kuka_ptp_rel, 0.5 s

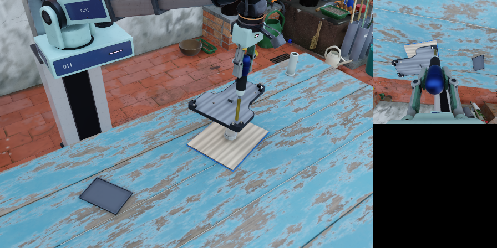R joints -21 107 173 173 0 -108 10, 766 270 402, -3 0 -100, 19 -98 0, 34. Torso joints 665. Base. Camera 1347 -303 878, -64 42 -65, 55 83 0

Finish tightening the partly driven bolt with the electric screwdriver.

PTP_REL {A1 -0.61, A2 -0.26, A3 8.4, A4 8.4, A5 0.02, A6 0.29, A7 0.62}
GRIP(0.1)
